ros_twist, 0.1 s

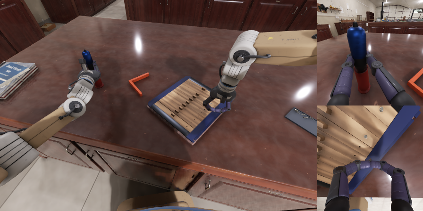R 452 -312 37, 0 0 -100, -39 -92 0, 0, tips 0 -7 129, 0 6 130. L 743 213 144, 99 -6 -9, -6 -100 2, 17, tips 0 -9 150, 0 -43 157. Base. Head -8 50. Camera 104 -11 544, 63 -9 -77, -14 -99 0

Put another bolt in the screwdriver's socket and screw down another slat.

right_twist: {linear: {x: 0.001, y: 0.004, z: -0.027}, angular: {x: 0.00, y: 0.00, z: 0.00}}
right_gripper: {position: 0.000}
right_thumb: {thumb_x: 0.000, thumb_y: 0.000, thumb_z: 0.000}
right_index: {index_x: 0.000, index_y: 0.000, index_z: 0.000}
left_twist: {linear: {x: 0.000, y: 0.000, z: 0.000}, angular: {x: 0.00, y: 0.00, z: 0.00}}
left_gripper: {position: 0.002}
left_thumb: {thumb_x: 0.000, thumb_y: 0.000, thumb_z: 0.000}
left_index: {index_x: 0.000, index_y: 0.000, index_z: 0.000}
cmd_vel: {linear: {x: 0.000, y: 0.000}, angular: {z: 0.00}}
head: {pan: 0.00, tilt: 0.00}
